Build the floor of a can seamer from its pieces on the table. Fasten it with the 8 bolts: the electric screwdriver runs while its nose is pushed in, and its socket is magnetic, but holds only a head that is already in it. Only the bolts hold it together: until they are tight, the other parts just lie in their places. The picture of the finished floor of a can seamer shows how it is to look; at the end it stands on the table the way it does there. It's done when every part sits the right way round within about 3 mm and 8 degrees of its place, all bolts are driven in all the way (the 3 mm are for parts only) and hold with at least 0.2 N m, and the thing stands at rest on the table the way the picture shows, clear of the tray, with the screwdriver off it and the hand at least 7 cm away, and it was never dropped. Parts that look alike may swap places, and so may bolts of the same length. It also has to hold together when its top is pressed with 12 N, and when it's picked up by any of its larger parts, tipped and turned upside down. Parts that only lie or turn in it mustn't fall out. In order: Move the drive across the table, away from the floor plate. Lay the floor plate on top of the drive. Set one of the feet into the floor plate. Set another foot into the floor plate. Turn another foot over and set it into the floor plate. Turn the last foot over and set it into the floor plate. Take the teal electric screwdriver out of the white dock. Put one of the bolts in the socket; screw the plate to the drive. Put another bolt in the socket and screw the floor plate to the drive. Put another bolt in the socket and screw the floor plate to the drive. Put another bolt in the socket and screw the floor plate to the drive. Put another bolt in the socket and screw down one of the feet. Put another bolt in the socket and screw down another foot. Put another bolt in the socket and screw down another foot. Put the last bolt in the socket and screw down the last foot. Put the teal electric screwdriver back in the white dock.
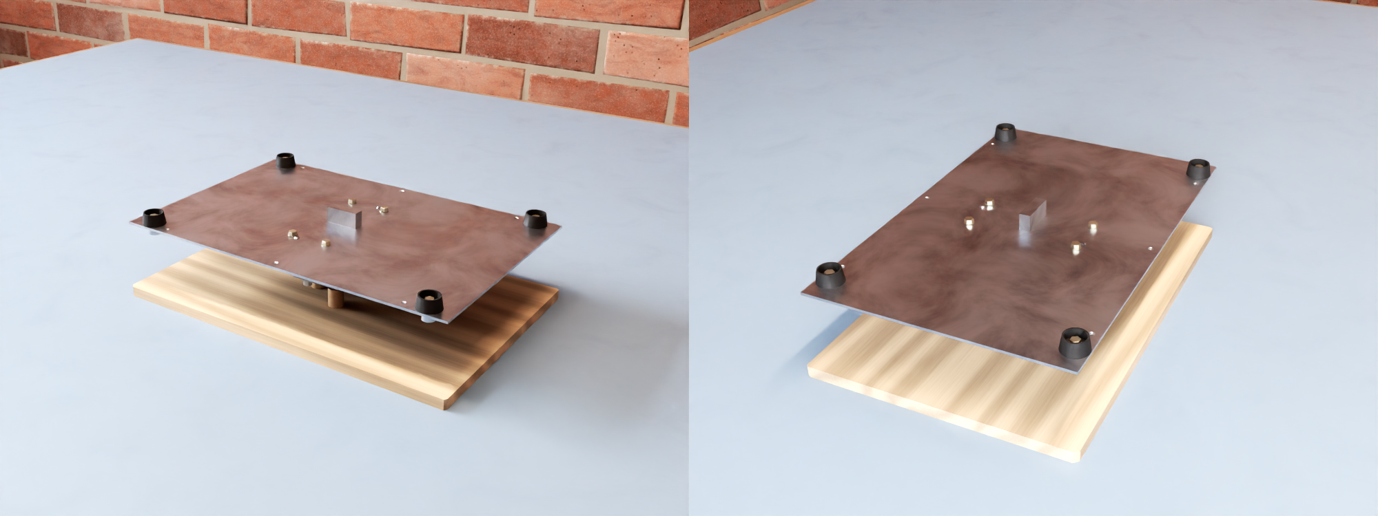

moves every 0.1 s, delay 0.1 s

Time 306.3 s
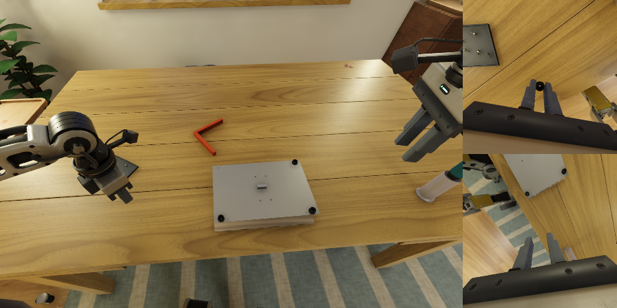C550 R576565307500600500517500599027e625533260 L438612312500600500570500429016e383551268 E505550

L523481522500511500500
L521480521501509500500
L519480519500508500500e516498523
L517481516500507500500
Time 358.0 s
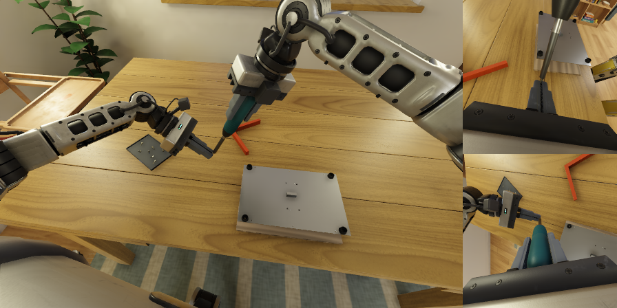C550 R503572337460591510588535532031e579540286 L487610341576561481476499403001e402564294 E518550

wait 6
R499499500
R498500501
hold
R499501500500501500500
R501501500497507501500
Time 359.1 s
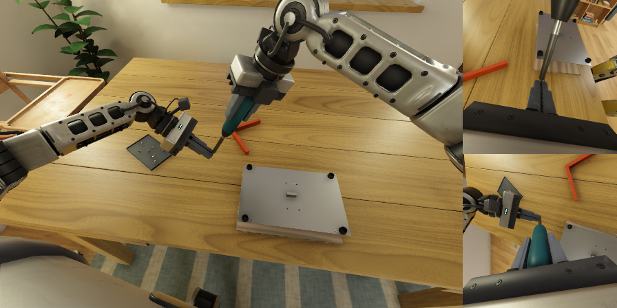C550 R503572337460591510588535531031e578540287 L486610341576562481476499403001e402564294 E518550

R502501500494513502500 L500499500
R501500499493516502500
R501500498493517502500
R499499499492517502500
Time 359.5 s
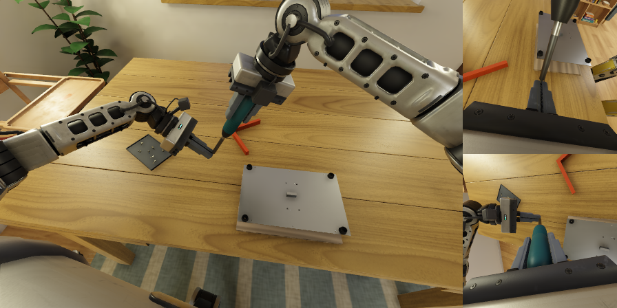C550 R503573337459591510591540508031e579541286 L487610341577561480476499403001e402564294 E518550

R499498500492517502500
R498498501492517501500 L500500500501500500500
R500499503492516502500 L500500500
R501499501493516502500
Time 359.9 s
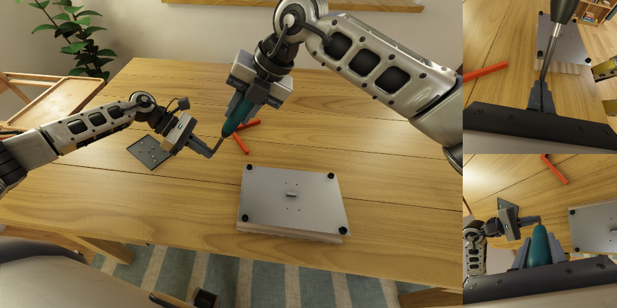C550 R503572338460591509589541480031e578541287 L487610341577562481476500403001e402564294 E518550

R502500500493517502500
R501500499493517502500
R500499499492519502500
R500499500488527503500
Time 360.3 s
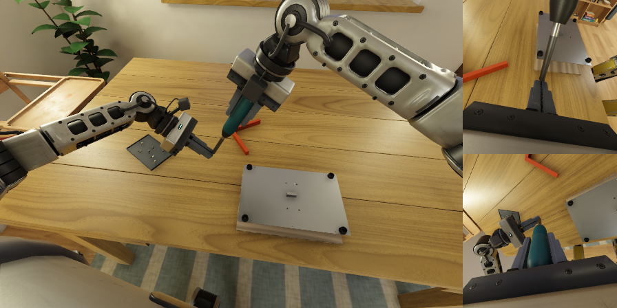C550 R503573337460591510578540452031e578541286 L487610341576562481476500403001e402564294 E518550

R500499500484536504500
R501500499482541505500
R500499498482542505500
R500499499481543505500
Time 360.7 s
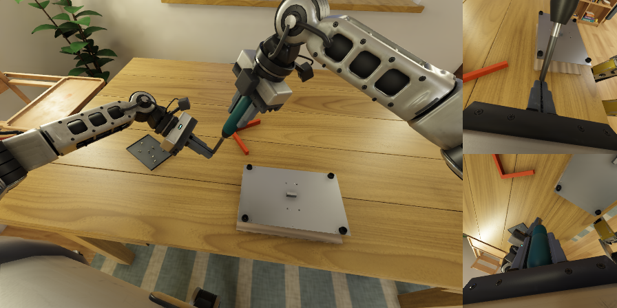C550 R503573337459591510542528414031e578542286 L487610341576562481476500403001e402564294 E518550

R500499499481543505500
R500500500486531504500
R500500500496509501500
R500499500502495499500
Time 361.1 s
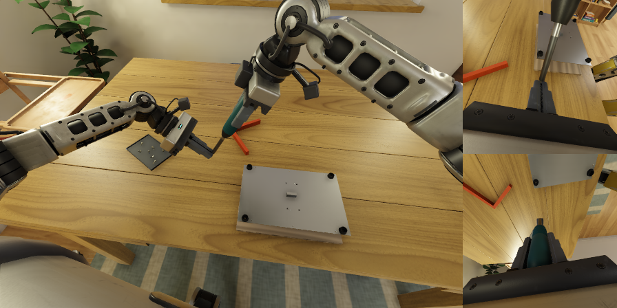C550 R503573337459591510493508401031e578543286 L487610341576562481476500403001e402564294 E518550

R500498500503494499500
hold
R501498500
hold
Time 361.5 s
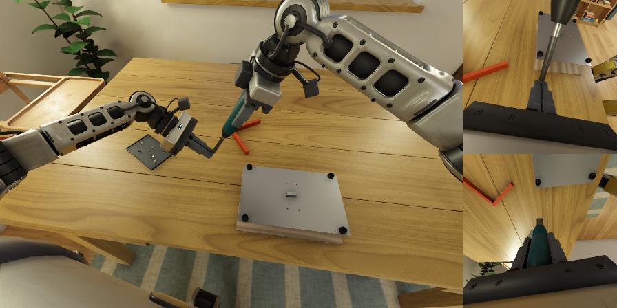C550 R503573337460591510499511401031e578543286 L487610341577561481476500403001e402564294 E518550

hold
hold
Re505485500
hold
hold
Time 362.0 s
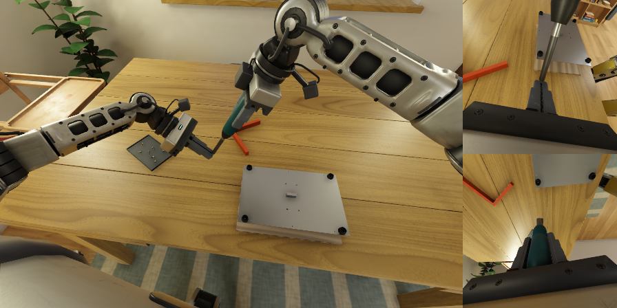C550 R503574337460591510499511401031e579542286 L487611341577561481476500403001e402565294 E518550

hold
R500498500
hold
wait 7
R500500500 L500501500500500501514
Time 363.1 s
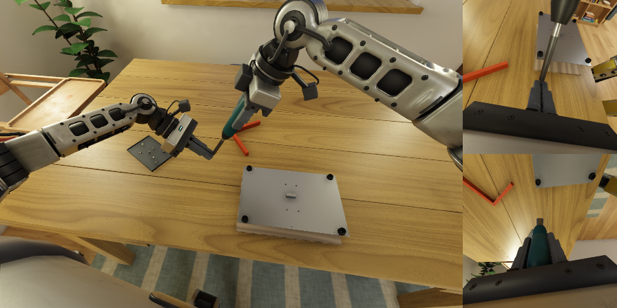C550 R503574337460591510499511401031e579541286 L487611341577561481476500403001e402565294 E518550

L500501500500500501510
hold
hold
hold
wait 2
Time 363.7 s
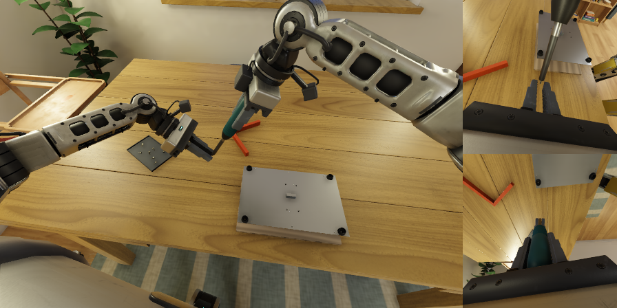C550 R503574337460591510499511401031e579541286 L487611341576562481476500403011e402565294 E518550

R501497499
R503493499
R504489499
R504489498
R503492498
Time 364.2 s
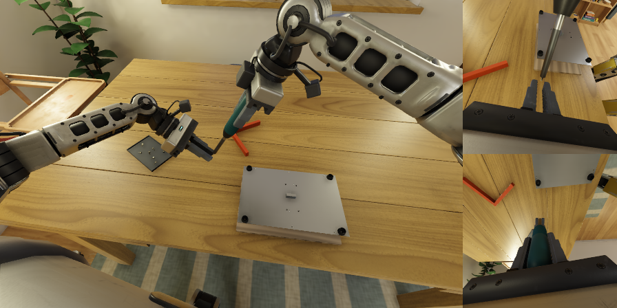C550 R504571337460591510499511401031e580539286 L487611341576562481476500403011e402565294 E518550

hold
R500498500
hold
R500499500
hold
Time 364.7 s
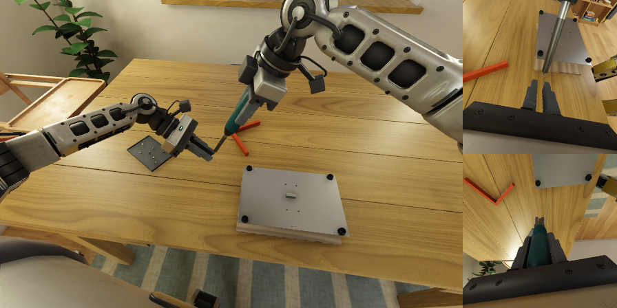C550 R505570336460591510499511401031e581539286 L487611341576562481476500403011e402565294 E518550

hold
hold
hold
hold
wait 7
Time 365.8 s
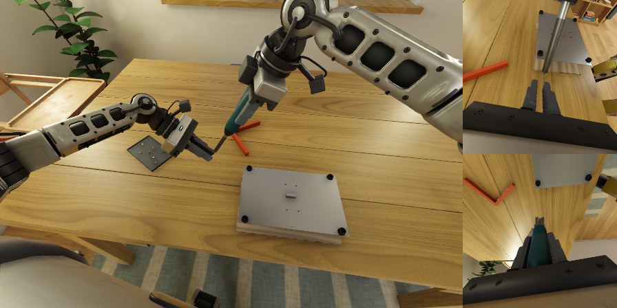C550 R505570336460591510499511401031e581539286 L487611341576562481476500403011e402565294 E518550

hold
hold
hold
hold
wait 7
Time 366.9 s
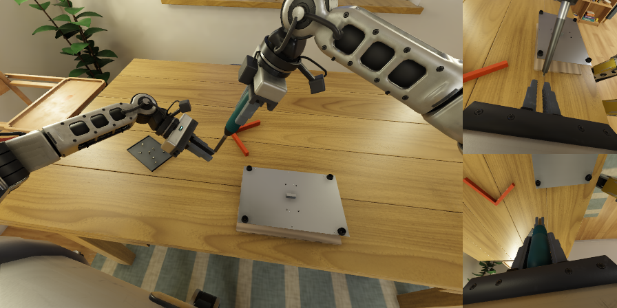C550 R505570336460591510499511401031e581539286 L487611341576562481476500403011e402565294 E518550

hold
hold
hold
hold
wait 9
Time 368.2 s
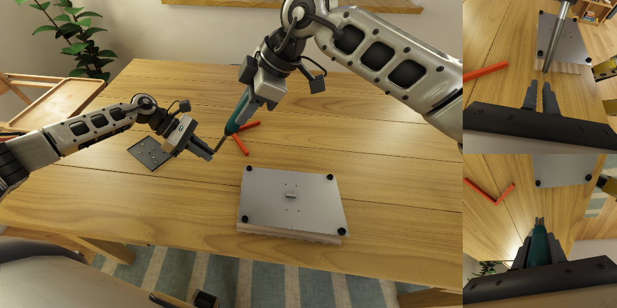C550 R505570336460591510499511401031e581539286 L487611341576562481476500403011e402565294 E518550

hold
hold
hold
hold
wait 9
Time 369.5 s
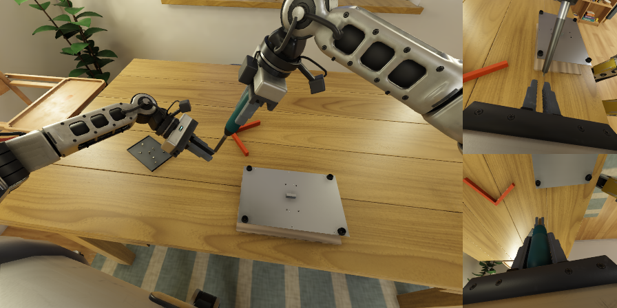C550 R505570336460591510499511401031e581539286 L487611341576562481476500403011e402565294 E518550

hold
hold
R503499498500499499500 L495499501
R509499492501496497500 L485498503
R517499484502492494500 L474499508497498503500
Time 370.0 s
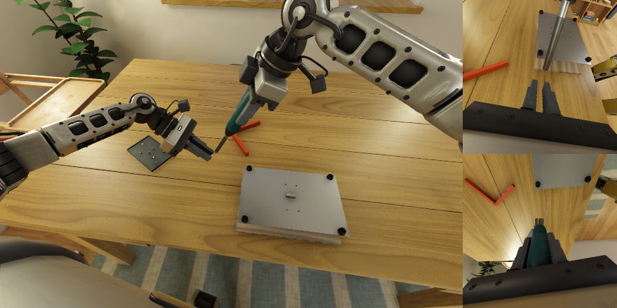C550 R507570335462592510502511401031e582538286 L484611342576562481476500403011e401564294 E518550

R523499476502488491500 L464501514493492509500
R529499470502485489500 L457505519488485515503
R533498467502483488500 L452509520485479521500
R534497466501482487500 L451511521484475524497
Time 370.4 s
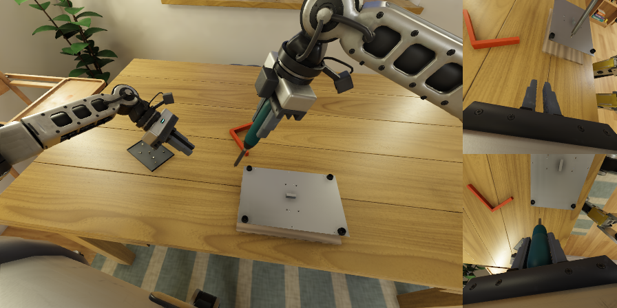C550 R519570323475596507524513404031e591536282 L466613349566574484498481402014e398558294 E518550

R533497465500482487500 L450512521485473525500
R533499465500482488500 L449513521487471525496
R529503468499481488500 L450511522490469524500
R522508476498483489500e510492493 L450510522492468523500
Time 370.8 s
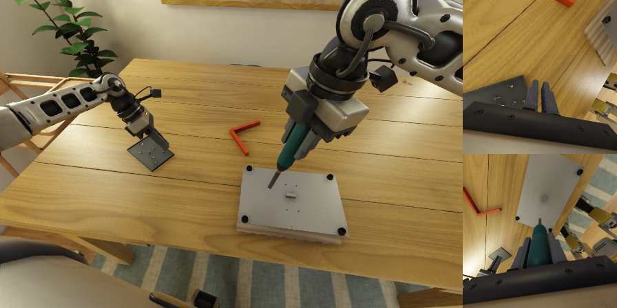C550 R532570309492600502552506415031e600533277 L444618358541591490548470417008e397553297 E518550

R513513487498488492500 L449509522494467522500
R505513494499493495500 L452510520496467522500
R502507499499497498500 L457513518499468521500
L468516514501472517500
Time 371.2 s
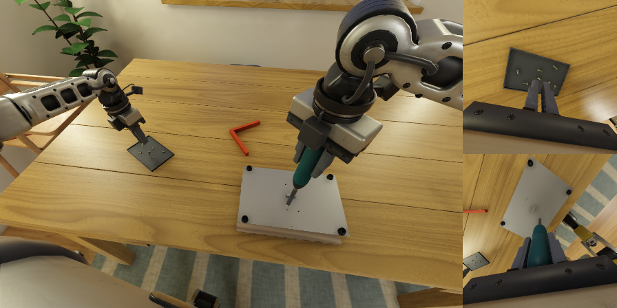C550 R536575305500600500562500422031e601532276 L423623366513599497588487454008e399552299 E518550

R500499500500500500500 L483517509502479512500
R500499499 L495514504502487508500
L499508501501494504500
hold
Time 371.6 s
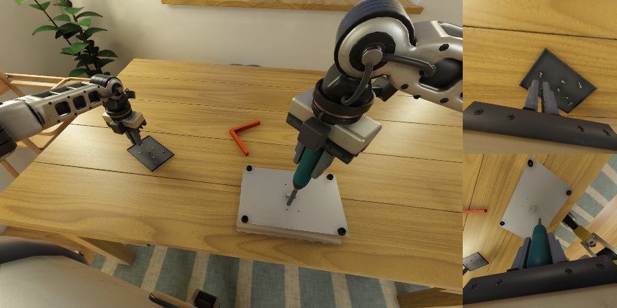C550 R536575305500600500562500422031e601532276 L418628368501600500596499474008e401553301 E518550

hold
hold
hold
hold
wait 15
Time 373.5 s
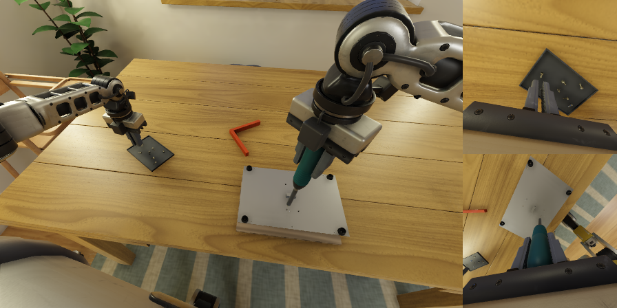C550 R536575305500600500562500422031e601532276 L418629369500600500597500474008e402554301 E518550

hold
hold
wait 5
R501504500 L501504501500501500500
R502509501 L501509502499501501500
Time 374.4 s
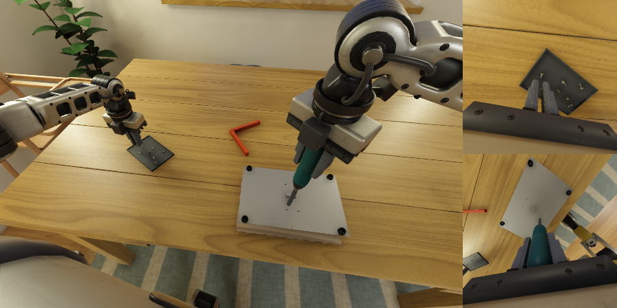C550 R536575305500600500562500422031e601533276 L418629369501600501596500473008e402554301 E518550

R502510501 L501511502
R501507500 L500509501
R500504499 L500508500
R500502500 L500506499
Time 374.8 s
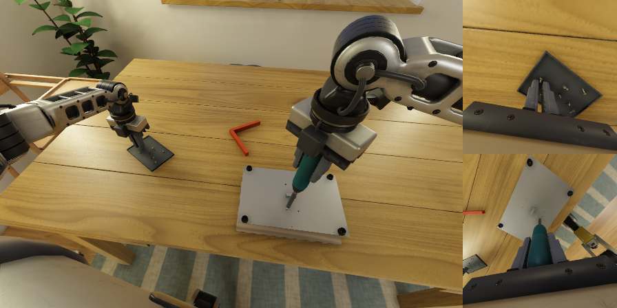C550 R537579305500600500562500422031e602535275 L418633369500600499596500473008e405556302 E518550

L500504500
L499501500500500500503
R500499500 L499501500500500500503
L500501500500500500496
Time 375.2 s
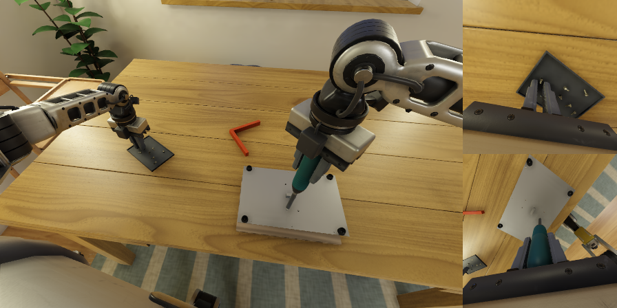C550 R537579305500600500562500422031e602535275 L418634369500600499596500473011e405556302 E518550

hold
hold
hold
L500501500500500500495
hold
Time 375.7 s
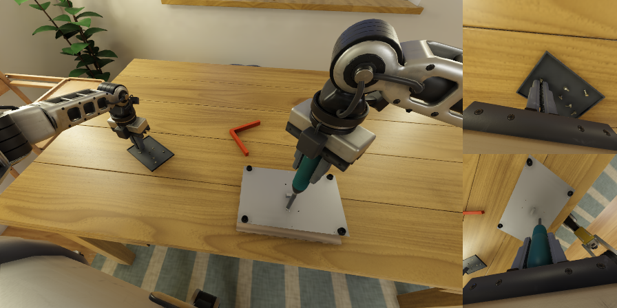C550 R537579305500600500562500422031e602535275 L418634369500600500596500473001e405556302 E518550

hold
hold
hold
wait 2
Re498505501
